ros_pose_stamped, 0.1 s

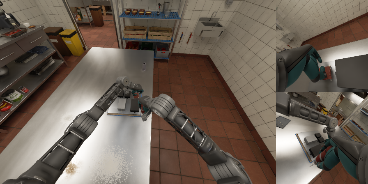R 491 52 969, -2 1 -100, 74 67 -1, 27, tips 14 24 124, 23 65 125, 5 66 126, -10 43 55. L 698 140 821, 1 -2 -100, -58 81 -2, 7, tips 17 -31 107, 18 -62 108, 7 -44 70, -10 -41 65. Base. Head 14 52. Camera 232 19 1485, 59 15 -79, 25 -97 0
right_pose: {position: {x: 0.4911, y: 0.0518, z: 0.9693}, orientation: {x: -0.406, y: -0.914, z: 0.002, w: 0.012}}
right_gripper: {position: 0.0265}
right_thumb: {thumb_x: 0.0144, thumb_y: 0.0238, thumb_z: 0.1241}
right_index: {index_x: 0.0231, index_y: 0.0648, index_z: 0.1254}
right_middle: {middle_x: 0.0052, middle_y: 0.0660, middle_z: 0.1258}
right_ring: {ring_x: -0.0104, ring_y: 0.0431, ring_z: 0.0553}
left_pose: {position: {x: 0.6979, y: 0.1399, z: 0.8206}, orientation: {x: -0.306, y: 0.952, z: -0.009, w: 0.002}}
left_gripper: {position: 0.0069}
left_thumb: {thumb_x: 0.0173, thumb_y: -0.0310, thumb_z: 0.1068}
left_index: {index_x: 0.0179, index_y: -0.0617, index_z: 0.1076}
left_middle: {middle_x: 0.0065, middle_y: -0.0441, middle_z: 0.0695}
left_ring: {ring_x: -0.0099, ring_y: -0.0405, ring_z: 0.0654}
base: {forward: 0.0000, left: 0.0000, turn_left: 0.000}
head: {pan: 0.253, tilt: 0.915}

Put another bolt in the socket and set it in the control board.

right_pose: {position: {x: 0.4910, y: 0.0514, z: 0.9706}, orientation: {x: -0.406, y: -0.914, z: 0.003, w: 0.012}}
right_gripper: {position: 0.0116}
right_thumb: {thumb_x: 0.0165, thumb_y: 0.0548, thumb_z: 0.1131}
right_index: {index_x: 0.0216, index_y: 0.0499, index_z: 0.1204}
right_middle: {middle_x: 0.0054, middle_y: 0.0502, middle_z: 0.1190}
right_ring: {ring_x: -0.0106, ring_y: 0.0422, ring_z: 0.0558}
left_pose: {position: {x: 0.6979, y: 0.1399, z: 0.8226}, orientation: {x: -0.306, y: 0.952, z: -0.009, w: 0.001}}
left_gripper: {position: 0.0073}
left_thumb: {thumb_x: 0.0173, thumb_y: -0.0305, thumb_z: 0.1071}
left_index: {index_x: 0.0173, index_y: -0.0623, index_z: 0.1076}
left_middle: {middle_x: 0.0065, middle_y: -0.0442, middle_z: 0.0707}
left_ring: {ring_x: -0.0099, ring_y: -0.0407, ring_z: 0.0659}
base: {forward: 0.0000, left: 0.0001, turn_left: 0.000}
